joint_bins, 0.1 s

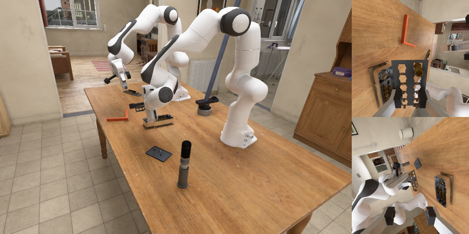R joints 7 8 2 134 82 66 -33, 544 -128 248, 1 92 -39, -26 -38 -89, 48. L joints 7 11 16 138 88 49 -53, 493 70 172, 1 -84 -54, -1 -54 84, 25. Camera 879 1028 630, -47 -76 -45, -87 50 6

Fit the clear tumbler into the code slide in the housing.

126 118 125 135 113 124 143 176 137 125 132 135 113 104 147 0
